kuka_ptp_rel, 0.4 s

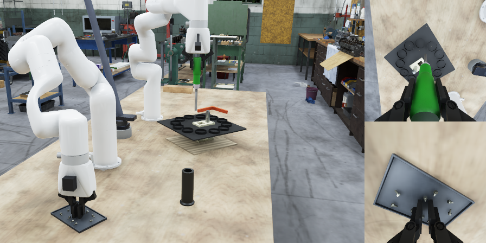R joints 25 -33 -108 142 -56 38 -131, 143 -721 31, 1 -6 -100, 100 6 0, 10. L joints 104 15 -62 82 13 91 -38, 379 -69 381, 0 0 -100, -98 -17 0, 34. Camera 630 -1581 596, -19 94 -29, 98 21 2

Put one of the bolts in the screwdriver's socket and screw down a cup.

R: PTP_REL {A1 0.44, A2 -0.17, A3 -0.44, A4 -0.11, A5 -0.30, A6 -0.07, A7 0.25}
L: PTP_REL {A1 0.09, A2 -0.08, A3 0.00, A4 0.23, A5 -0.07, A6 -0.19, A7 0.04}
L: GRIP(0.0)
